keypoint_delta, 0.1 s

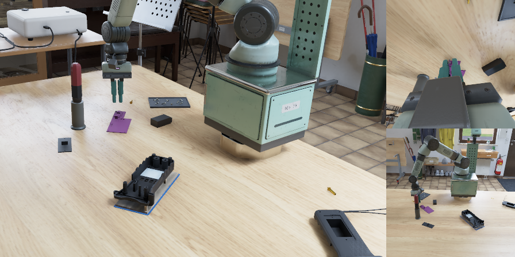R -224 584 1537, 4 99 -13, 98 -1 20, 10. Camera 1405, 2 40 91, 100 -6 0

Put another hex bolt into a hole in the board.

R520488495476500539475504541
